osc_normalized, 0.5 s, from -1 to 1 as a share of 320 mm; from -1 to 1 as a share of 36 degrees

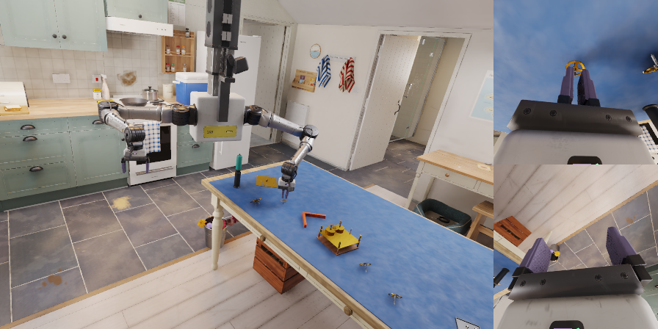R 330 -499 268, 17 -3 -99, -17 -99 0, 94. L 401 324 65, 0 0 -100, -50 -87 0, 11. Base. Camera 1685 -550 884, -83 39 -39, 38 92 10

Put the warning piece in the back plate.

[0.000, 0.000, 0.000, 0.000, 0.000, 0.000, -1.00, 0.005, -0.001, -0.068, 0.000, 0.000, 0.000, 0.76, 0.000, 0.000, 0.000]
